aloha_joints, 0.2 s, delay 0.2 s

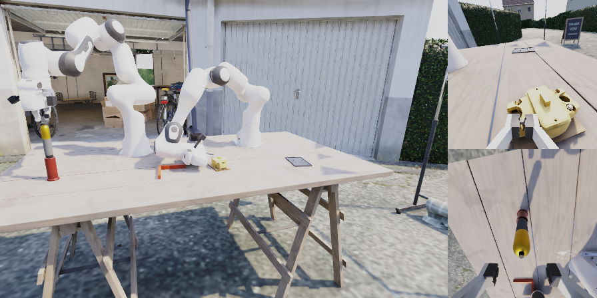R joints 18 -28 -66 140 -31 56 -108, 351 -710 271, 1 -1 -100, -99 16 -1, 60. L joints 75 58 -12 87 -27 105 -32, 376 -6 52, 13 97 -20, 98 -16 -10, 6. Camera 1570 -379 448, -90 33 -28, 34 94 2
[1.303, 1.014, -0.217, 1.520, -0.472, 1.829, -0.552, 0.07, 0.306, -0.491, -1.145, 2.442, -0.543, 0.985, -1.877, 0.75]

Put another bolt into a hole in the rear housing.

[1.304, 1.017, -0.218, 1.518, -0.472, 1.830, -0.551, 0.26, 0.307, -0.491, -1.145, 2.441, -0.542, 0.985, -1.877, 0.75]
